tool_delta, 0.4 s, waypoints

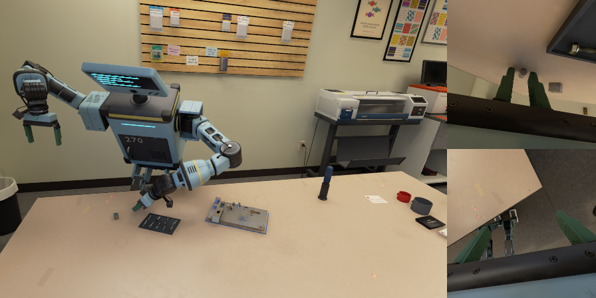R -722 440 1024, 0 100 0, -100 0 7, 110. L -338 714 987, -68 71 18, -25 0 -97, 24. Base. Camera 731, 3 38 92, 100 -7 0

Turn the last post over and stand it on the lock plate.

L500500500500500500483 B500500500
